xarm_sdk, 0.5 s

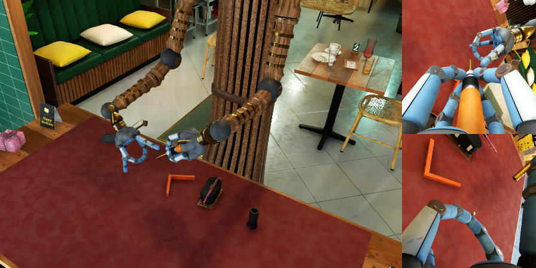R 628 -159 159, 14 75 -65, 99 -4 15, 0, tips 0 -8 162, 138 0 164, -1 7 162, -140 0 163. L 629 20 297, 4 -74 -67, 29 -63 72, 24, tips 0 25 178, 21 0 177, -1 -19 177, -22 -3 177. Base. Camera 1623 720 1267, -70 -40 -58, -52 85 4
right.set_servo_cartesian([627.7, -159.3, 158.6, 166.6, -48.2, 97.5])
right.set_gripper_position(0)
right.move_thumb(0.0, -7.8, 162.3)
right.move_index(138.4, -0.1, 164.2)
right.move_middle(-0.8, 7.4, 162.2)
right.move_ring(-140.0, 0.0, 163.0)
left.set_servo_cartesian([629.0, 19.9, 297.2, 133.1, 11.1, 13.1])
left.set_gripper_position(106)
left.move_thumb(0.0, 24.9, 178.1)
left.move_index(20.8, -0.2, 177.1)
left.move_middle(-1.5, -19.1, 177.4)
left.move_ring(-22.2, -2.9, 177.4)
base.move(0.0, 0.0, 0.0)

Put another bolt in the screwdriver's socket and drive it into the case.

right.set_servo_cartesian([635.0, -149.0, 163.4, 161.9, -49.2, 103.2])
right.move_thumb(0.0, -7.5, 161.8)
right.move_index(140.5, -0.1, 162.9)
right.move_middle(-1.1, 6.6, 162.1)
right.move_ring(-140.8, 0.0, 162.5)
left.set_servo_cartesian([628.0, 16.1, 294.3, 133.1, 11.0, 13.3])
left.set_gripper_position(42)
left.move_thumb(0.0, -0.3, 163.1)
left.move_index(-13.2, -2.0, 153.1)
left.move_middle(-0.5, 14.9, 152.5)
left.move_ring(11.8, 2.1, 154.4)
base.move(0.0, -0.2, 0.0)
